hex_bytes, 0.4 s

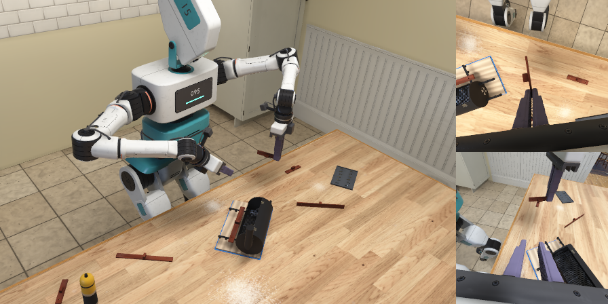R 46 902 1243, 52 67 54, 72 0 -69, 28. L 250 926 1382, 0 100 0, 43 0 90, 4. Base. Camera 1094, 3 55 83, 100 -6 0

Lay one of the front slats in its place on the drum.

87282D93A867B667B9C879763C37947F97FFA54FFF800800800
